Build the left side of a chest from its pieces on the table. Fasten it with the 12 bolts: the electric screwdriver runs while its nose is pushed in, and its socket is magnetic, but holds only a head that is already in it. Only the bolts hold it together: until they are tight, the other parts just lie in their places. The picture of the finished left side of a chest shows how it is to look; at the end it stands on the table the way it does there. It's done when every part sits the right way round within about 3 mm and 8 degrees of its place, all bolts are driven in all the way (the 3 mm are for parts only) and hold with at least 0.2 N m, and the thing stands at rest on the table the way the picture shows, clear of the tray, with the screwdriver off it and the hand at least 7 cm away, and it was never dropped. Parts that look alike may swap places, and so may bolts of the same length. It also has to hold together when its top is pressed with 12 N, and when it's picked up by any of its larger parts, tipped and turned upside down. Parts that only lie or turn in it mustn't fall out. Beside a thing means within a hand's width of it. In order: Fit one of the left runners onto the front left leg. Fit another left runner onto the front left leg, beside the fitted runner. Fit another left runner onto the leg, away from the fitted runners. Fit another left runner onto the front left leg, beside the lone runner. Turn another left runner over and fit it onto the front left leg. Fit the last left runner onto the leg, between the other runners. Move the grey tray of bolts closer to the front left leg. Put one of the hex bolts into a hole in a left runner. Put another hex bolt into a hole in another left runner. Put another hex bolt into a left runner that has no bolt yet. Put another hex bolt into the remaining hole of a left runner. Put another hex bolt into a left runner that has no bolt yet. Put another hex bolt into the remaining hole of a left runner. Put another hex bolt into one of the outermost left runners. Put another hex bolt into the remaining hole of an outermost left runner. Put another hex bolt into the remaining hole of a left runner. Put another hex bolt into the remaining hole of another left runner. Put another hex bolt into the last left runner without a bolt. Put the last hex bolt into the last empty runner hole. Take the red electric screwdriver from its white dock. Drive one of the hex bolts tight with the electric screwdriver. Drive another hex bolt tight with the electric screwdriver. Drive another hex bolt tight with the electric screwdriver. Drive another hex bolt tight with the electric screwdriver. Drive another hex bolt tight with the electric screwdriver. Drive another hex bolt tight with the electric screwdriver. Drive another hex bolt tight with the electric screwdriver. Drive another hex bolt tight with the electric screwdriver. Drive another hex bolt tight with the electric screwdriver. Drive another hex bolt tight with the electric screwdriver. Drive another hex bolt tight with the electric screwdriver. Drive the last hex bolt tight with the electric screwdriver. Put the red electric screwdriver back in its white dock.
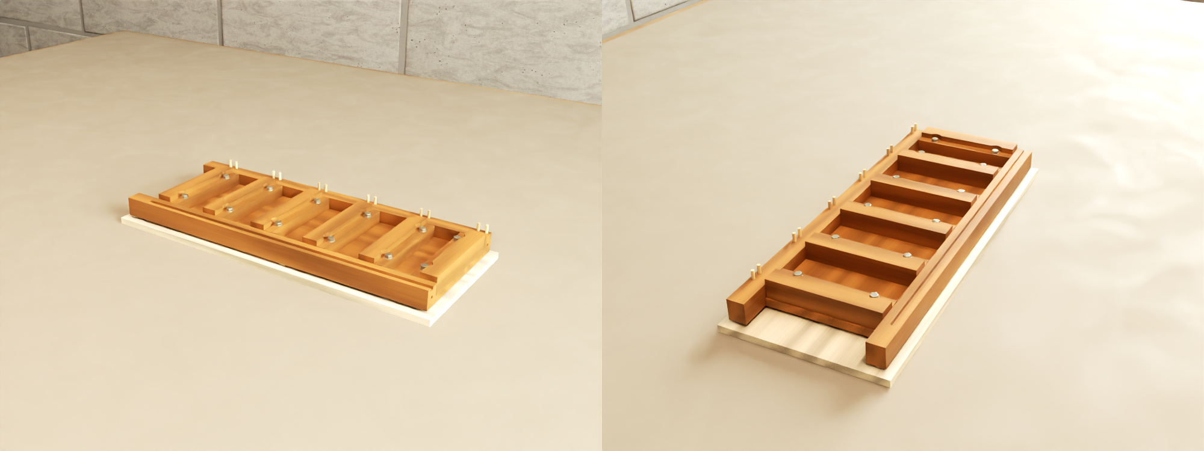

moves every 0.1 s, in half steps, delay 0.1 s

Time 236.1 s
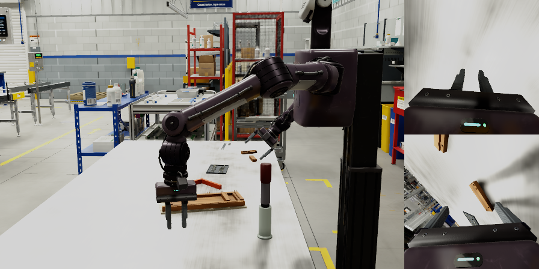C511 R565633817425566492564568464110e641528773 L481624539500600500402500482031e547518539

R500502504547460509500
R499506506547458509500
R498506508548458510500
R496508507549460513500
